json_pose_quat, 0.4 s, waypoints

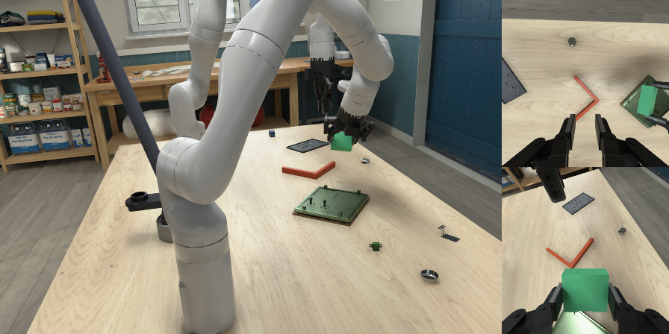R 487 143 918, 0 63 -78, 97 -20 -16, 58. L 482 296 984, 0 -5 -100, 0 -100 5, 29. Camera 70 -945 1265, 12 93 -34, 99 -16 -7
{"right": {"position": [0.487, 0.143, 0.918], "rotation": [0.265, -0.746, -0.576, -0.202], "gripper": 0.058}, "left": {"position": [0.482, 0.296, 0.984], "rotation": [0.026, 1.000, 0.001, -0.001], "gripper": 0.029}}

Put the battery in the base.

{"right": {"position": [0.441, 0.104, 0.880], "rotation": [0.127, -0.852, -0.502, -0.076], "gripper": 0.049}, "left": {"position": [0.477, 0.300, 0.981], "rotation": [0.003, 1.000, 0.001, 0.000]}}
